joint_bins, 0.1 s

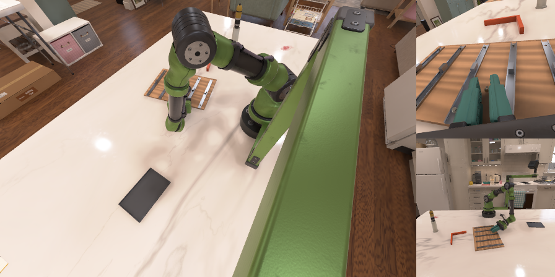R joints -48 53 -11 117 -94 82 -37, 370 33 26, 45 -85 -27, -89 -47 0, 15. Camera 12 442 530, 24 -44 -87, -88 -48 0

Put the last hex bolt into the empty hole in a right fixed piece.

127 128 127 129 126 128 129 41
